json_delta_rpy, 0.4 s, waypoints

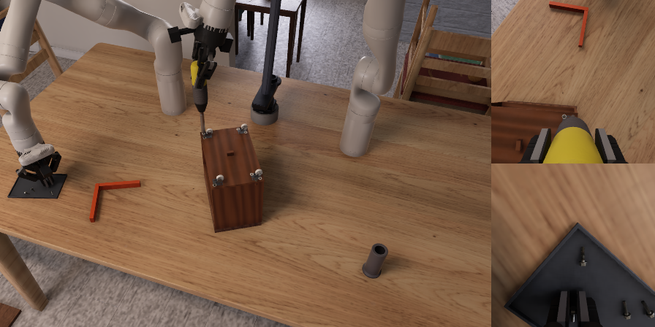R 531 -525 31, -1 0 -100, 86 -52 0, 6. L 347 -80 376, 17 -26 -95, -82 -57 1, 37. Camera 1150 309 967, -67 -22 -71, -32 95 1

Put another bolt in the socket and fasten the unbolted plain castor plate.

{"right": {"position": {"x": 0.0, "y": 0.0, "z": -4.0}, "rotation": {"roll": 0.0, "pitch": -0.1, "yaw": 0.0}, "grip": 0.00}, "left": {"position": {"x": 0.1, "y": 0.0, "z": -4.0}, "rotation": {"roll": 0.2, "pitch": 0.2, "yaw": 0.0}, "grip": 0.30}}
